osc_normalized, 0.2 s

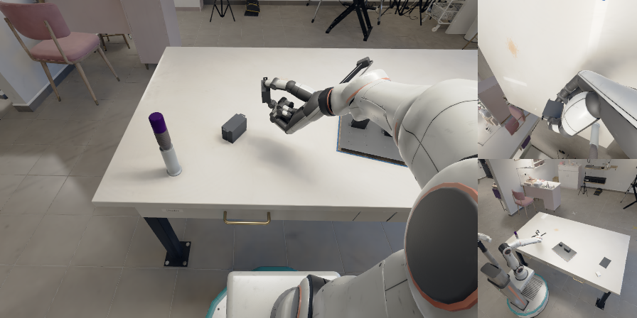R 610 67 188, 63 78 0, 14 -11 -98, 23, tips 21 36 176, 22 97 178, 9 64 89, -15 61 80, -31 60 72. Base. Head 0 50. Camera 18 156 592, 64 0 -77, 0 -100 0

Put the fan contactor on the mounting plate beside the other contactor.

[-0.008, -0.176, 0.011, 0.192, 0.156, -0.222, 0.88, 0.000, 0.000, 0.000, 0.000, 0.000, 0.000, 0.000, 0.000, 0.000, 0.000, 0.000, 0.000, 0.000, 0.000, 0.000, 0.000, 0.000, 0.000, 0.000, 0.000]
